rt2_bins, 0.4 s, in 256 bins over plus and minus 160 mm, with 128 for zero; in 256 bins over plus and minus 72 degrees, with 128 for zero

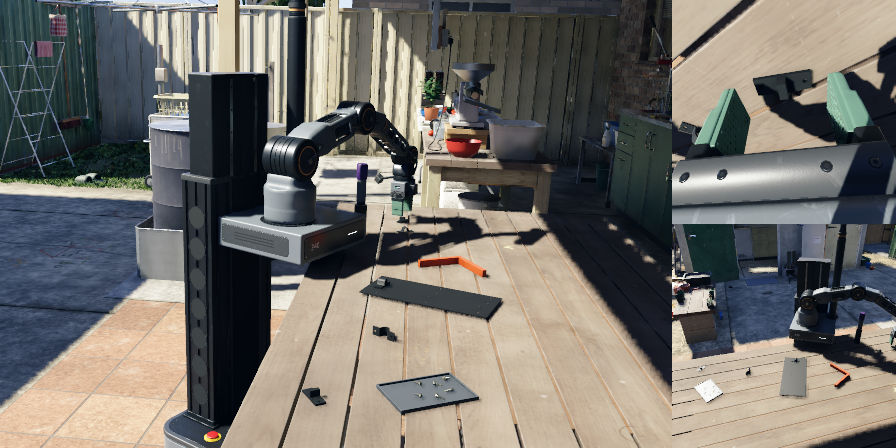R 61 612 41, 1 1 -100, -12 99 1, 70. Base. Camera 1176 -1409 571, -55 80 -25, 82 57 3

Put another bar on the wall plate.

0 128 128 127 128 128 128 66 128 128 128
